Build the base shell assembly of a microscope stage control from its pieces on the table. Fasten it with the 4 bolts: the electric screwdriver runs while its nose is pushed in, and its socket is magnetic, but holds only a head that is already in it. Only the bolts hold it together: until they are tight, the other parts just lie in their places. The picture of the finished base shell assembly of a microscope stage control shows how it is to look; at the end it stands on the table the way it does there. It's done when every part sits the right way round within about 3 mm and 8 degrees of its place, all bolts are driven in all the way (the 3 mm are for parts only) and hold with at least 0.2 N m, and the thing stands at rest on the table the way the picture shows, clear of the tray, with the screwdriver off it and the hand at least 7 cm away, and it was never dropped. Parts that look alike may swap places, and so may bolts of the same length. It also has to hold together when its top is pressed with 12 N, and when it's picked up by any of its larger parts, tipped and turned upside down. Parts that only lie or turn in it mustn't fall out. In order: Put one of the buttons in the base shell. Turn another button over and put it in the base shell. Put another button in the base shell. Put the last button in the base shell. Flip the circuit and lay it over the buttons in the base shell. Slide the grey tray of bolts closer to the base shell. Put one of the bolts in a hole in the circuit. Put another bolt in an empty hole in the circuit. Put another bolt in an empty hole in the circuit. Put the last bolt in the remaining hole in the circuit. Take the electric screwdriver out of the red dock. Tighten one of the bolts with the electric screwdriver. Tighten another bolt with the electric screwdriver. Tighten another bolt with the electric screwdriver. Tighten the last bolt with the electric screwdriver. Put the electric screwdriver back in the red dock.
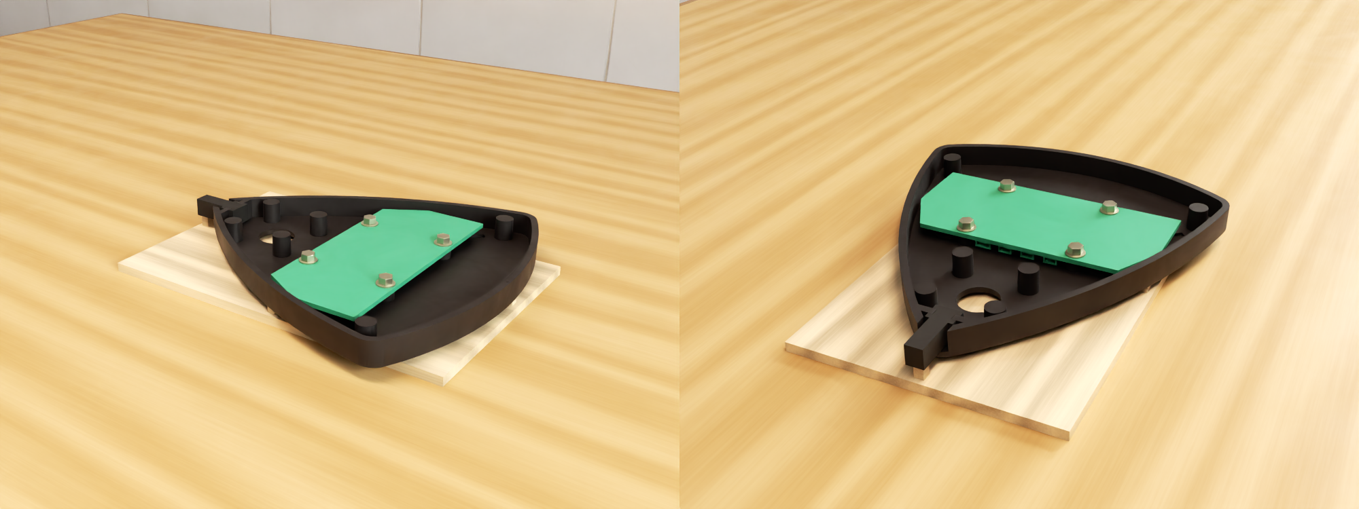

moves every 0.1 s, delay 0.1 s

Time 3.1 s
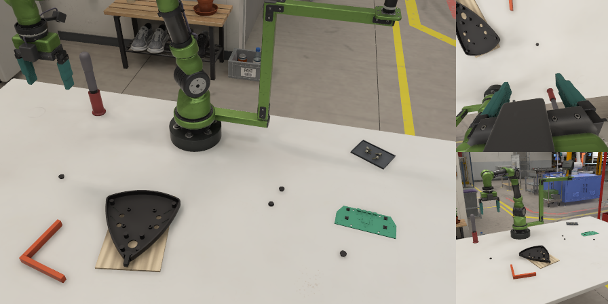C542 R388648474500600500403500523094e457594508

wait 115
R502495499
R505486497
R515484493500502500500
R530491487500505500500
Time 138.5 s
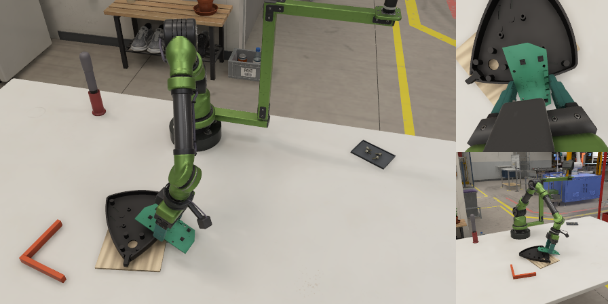C542 R460718416472595515547500588068e473611465

hold
hold
hold
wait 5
Re512500500
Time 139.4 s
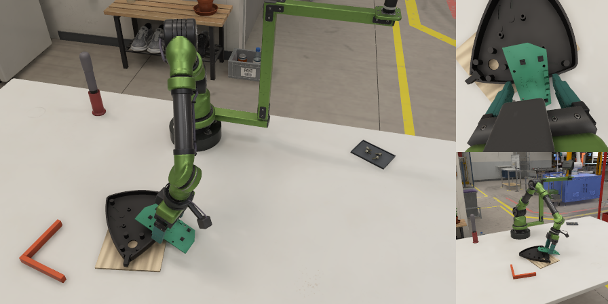C542 R460718416472595515547500588082e473611465

hold
hold
hold
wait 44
R500493500
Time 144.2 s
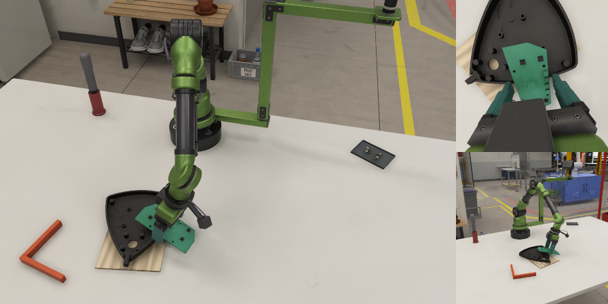C542 R460718416472595515547500588082e476611465

R499481500
R498476500499496496500
R496478502497489489500
R495483504495484484500
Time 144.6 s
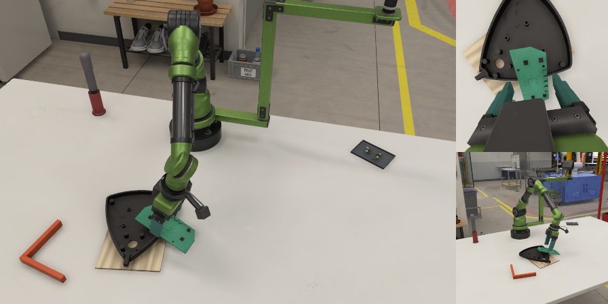C542 R460710416477596512542499591082e475608469

R493486504494482482500
R492489505493481483496
R491493505492481484500
R491495505490481484481
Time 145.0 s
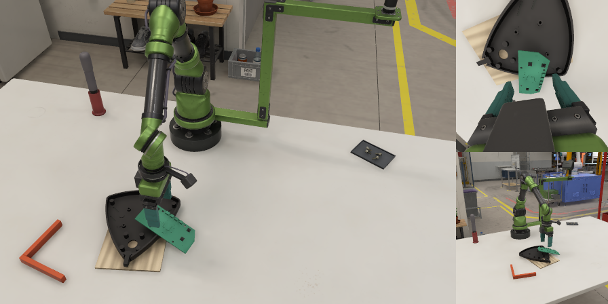C542 R457704418501600499516501599082e465602480

R490497505489481485500
R490498506488482486467
R490499506487482486500
R490500505486482487481
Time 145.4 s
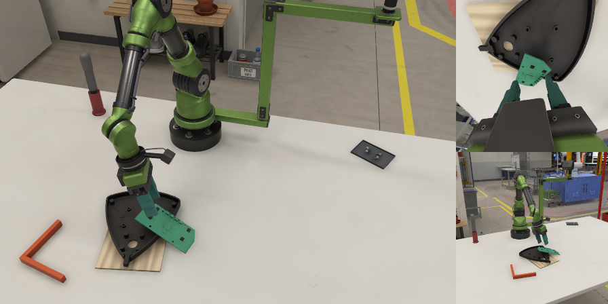C542 R452703420526595485490518598049e456600487

R490501505485482487500
R490501505483483488485
R490502505482484489500
R490503506481484489495
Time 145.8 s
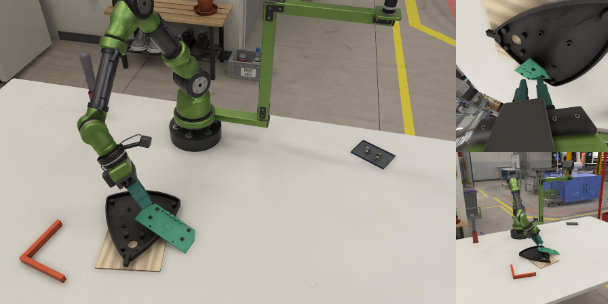C542 R448703422549583473472544585021e444603490

R490504506480485490500
R490504506480486491500
R490504506479487491500e469522504
R491505506478488491500e473523500
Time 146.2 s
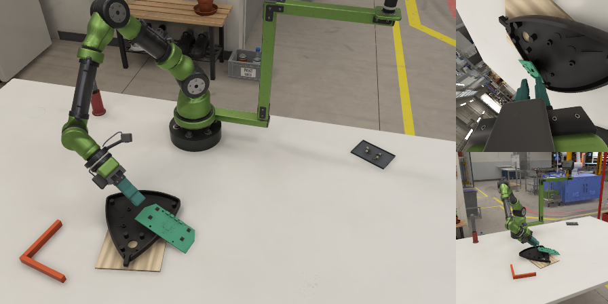C542 R444704424566566465465569564016e428610494

R492507505477490491500e473526498
R494508504478491492500e475527497
R497509502479492493500e479527494
R503510498484495495500e487521490
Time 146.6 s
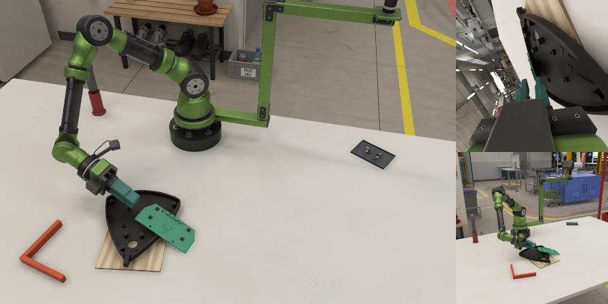C542 R440708427581539457470591527016e416621493

R511510494492498498500e498511485
R511507494
R506503497
hold
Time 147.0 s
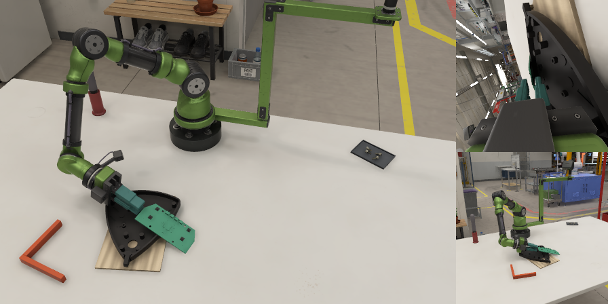C542 R444711425584532456472595515016e413628488

hold
hold
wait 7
R503501498
R506502496499499501500
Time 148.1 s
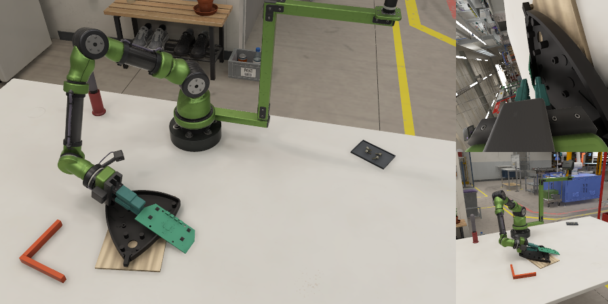C542 R444711425584532455472595516016e414627488

R508502496
R507502497
R505502497
R504502498
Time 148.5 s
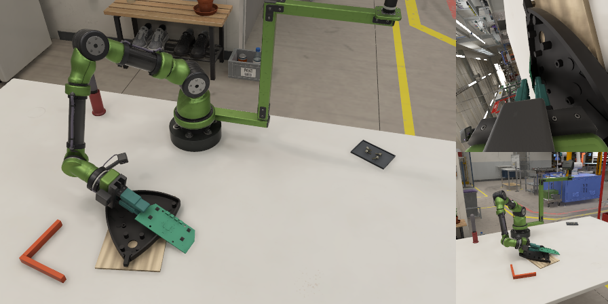C542 R447712423584532456471595514016e414628487

R503501499
R502501499500500500484
hold
hold
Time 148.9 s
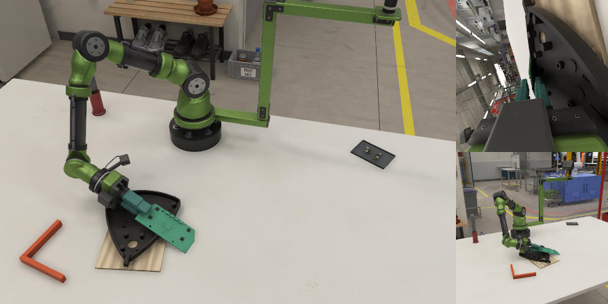C542 R448713422584532456471595514016e414628486

hold
hold
hold
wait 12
R500497500
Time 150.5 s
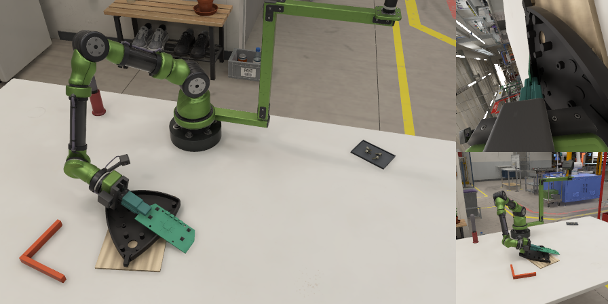C542 R448713422584532456471595514003e414628486

R500486500
R500477500504502499500
R500477500515506493500
R500482500526510486500
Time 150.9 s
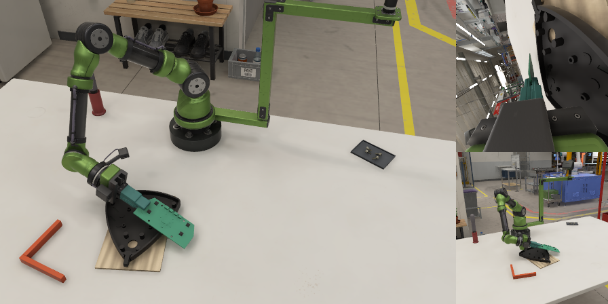C542 R448707422583533456472594517003e417623488

R501486500530512484500
R501490500531513483500
R500492500532513483500
R500493500531513483500
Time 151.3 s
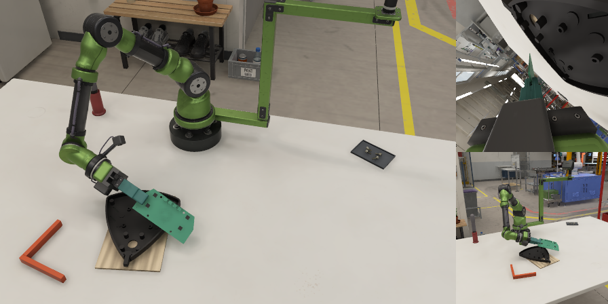C542 R448700422583534456503577564003e424617485

R500494500531513483500
R501496500531513483500
R500497499531513483500
R500498500532513483500
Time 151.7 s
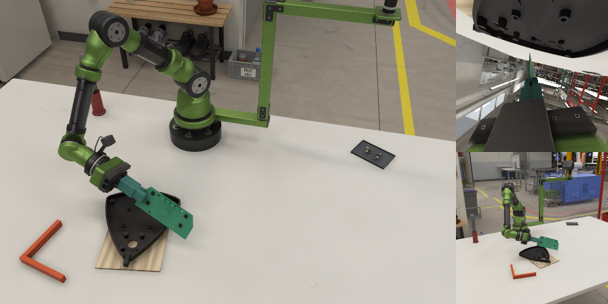C542 R448698422583534456529540587003e429615482

R500498500532513483500
R500499500531513483500
R500501500531513483500
R500502500531513483500
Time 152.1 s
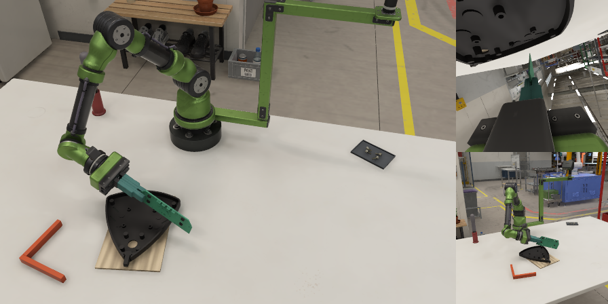C542 R448698422583534456552479583003e433614479

R500502500531513483500
R500503500531513484500
R500505500531514484500
R500506500532514483500
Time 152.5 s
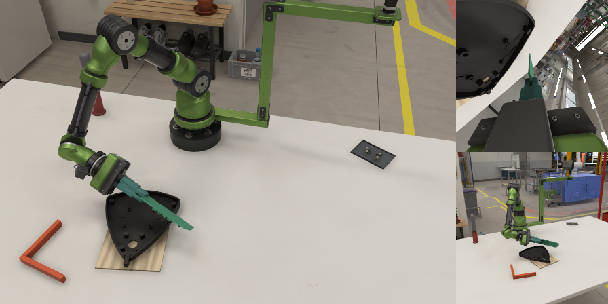C542 R448699422583534456554432550003e435615475

R500508500531513483500
R500511500529513484500
R500513500524511487500
R500516500518507491500
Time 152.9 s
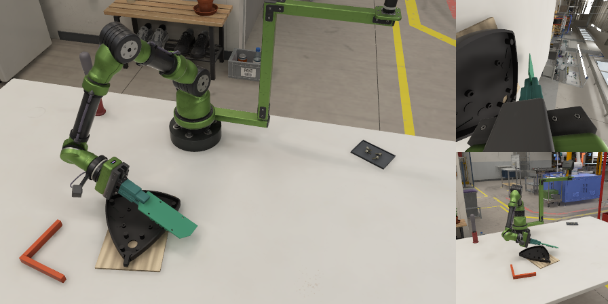C542 R448703422583534455539408502003e438618470

R500516500509504496500
R500515501
R500509501500500501500
hold
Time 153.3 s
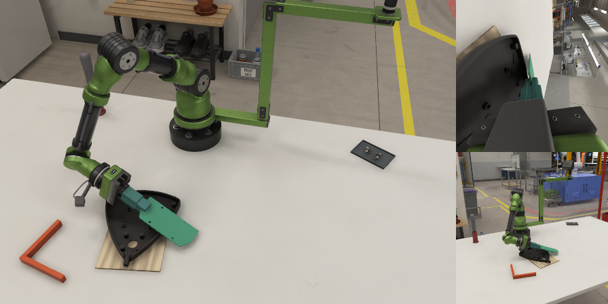C542 R448710423582535455534407489003e437622466

hold
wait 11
R501501500
R501503499
R501504499500501501500
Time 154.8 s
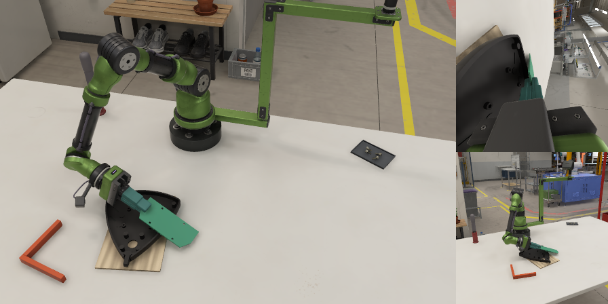C542 R448710423582536456535407489003e437622466

R500503500500501501514
R500502500500500500513
R500501500
hold
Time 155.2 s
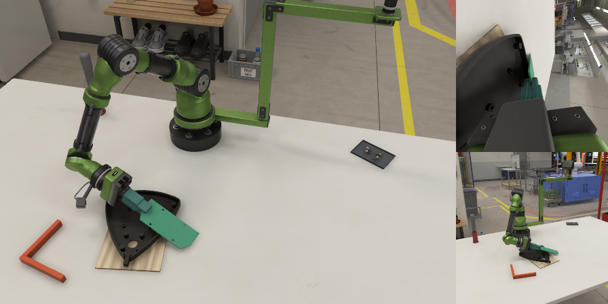C542 R448711422582536455535407489003e437623465

hold
hold
hold
hold
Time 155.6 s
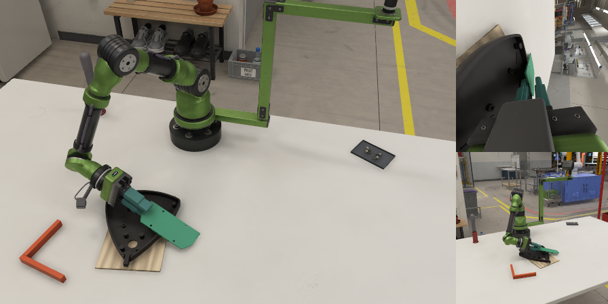C542 R448711423582536455535407489016e437623465

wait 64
R493497504
R483492510
R482489510498498507500
R489489506496496517500
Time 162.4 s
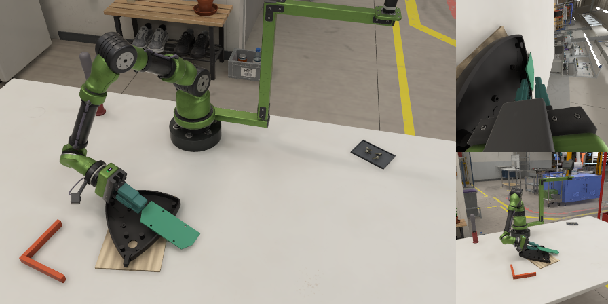C542 R444709425581537455536407489016e435622467

R498491502495494522500
R507492498495492524511
R511494495496490525500
R512496494497489524525
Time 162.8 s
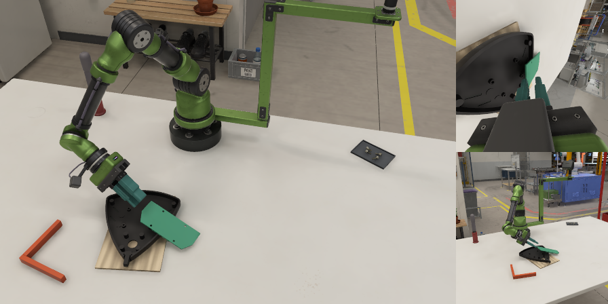C542 R443706426571557459562422500016e445612472

R513497493497488523500
R513498492498487523533
R512498493499487523500
R513498494500486522518
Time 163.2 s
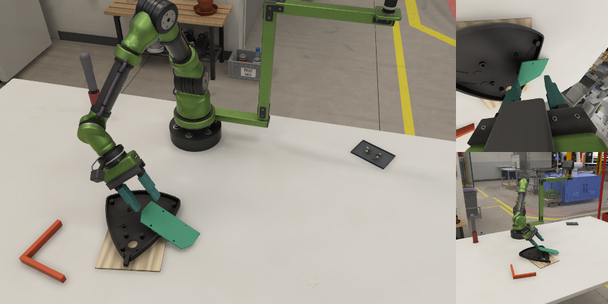C542 R450704422550580468586453519054e459603478

R513499494501485522500
R512499493502484522514
R512500492503484520500
R512501492504484520500
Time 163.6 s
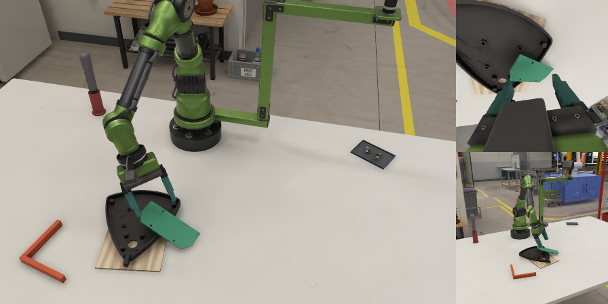C542 R455704420530593478591480537082e470600483

R512501493505483520500
R512501493506483519500
R513504494508483518500
R513506494510482517505
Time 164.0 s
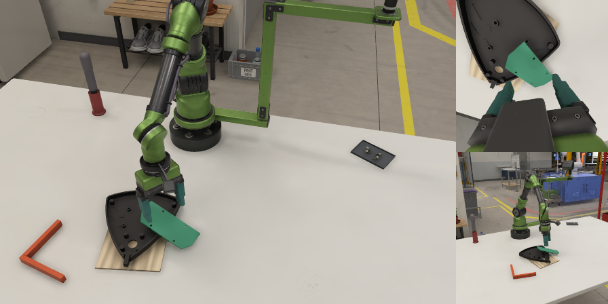C542 R461704416501600491578505562082e478600482

R512508493511482517500
R510510493511483516500
R507513495512484515500
R504516497512486513505
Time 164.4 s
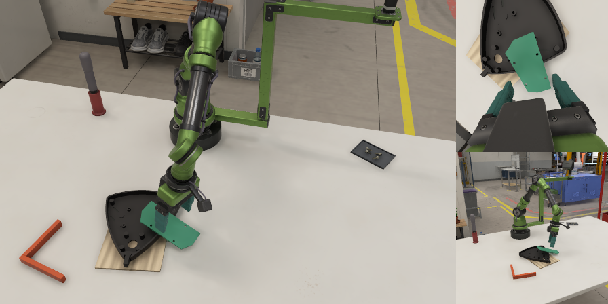C542 R466708413477597504556510582087e489606475

R500518499508490509497
R496519500
R496514500
R498506500500500500500
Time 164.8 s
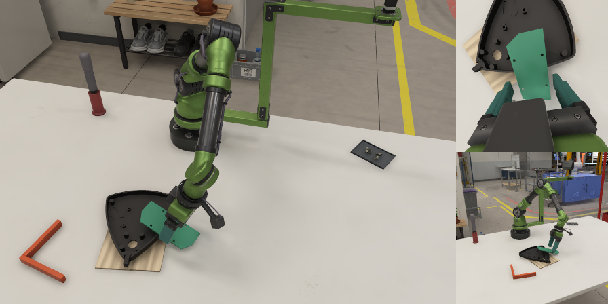C542 R465716413465593510545507589084e496614468

hold
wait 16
R500501501
R500504501500499498500
R500507501499499496500
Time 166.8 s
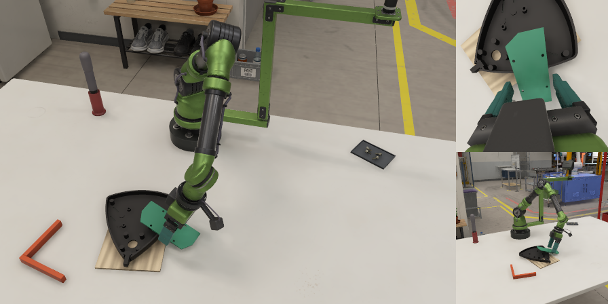C542 R465717413465593510545507589084e496614467

R500506501
R499505501
hold
R499502500500500500460
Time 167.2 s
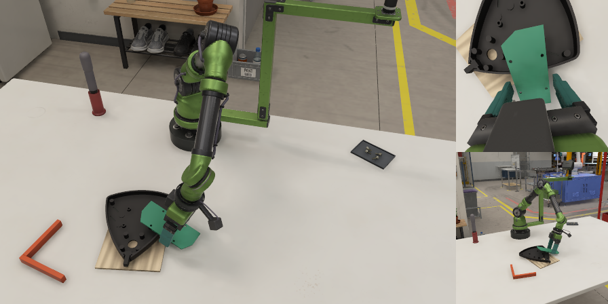C542 R465720414468594509544506589084e495614466

R499501500500500500460
R500500500500500500460
hold
R500500500
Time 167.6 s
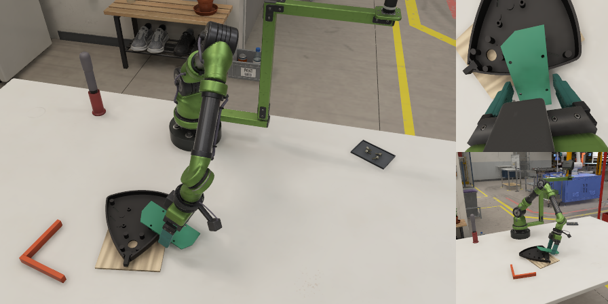C542 R465720414468594509544506589084e495614466

R500500500500500500460
R500500500500500500490
R500500500500500500490
R500500500500500500490
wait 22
R497493502500498498500
R494485504500496496500
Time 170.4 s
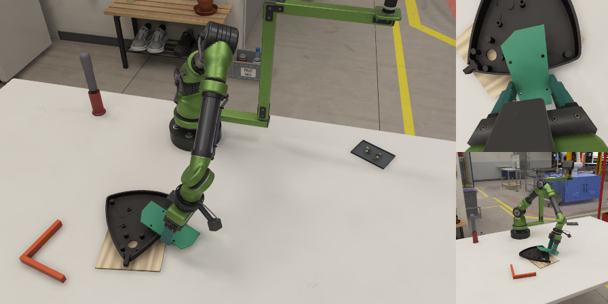C542 R465720414468594509544506590069e495614466

R487485508500492493500
R478490512501487489500
R474495514500484486500
R473497515499483485500
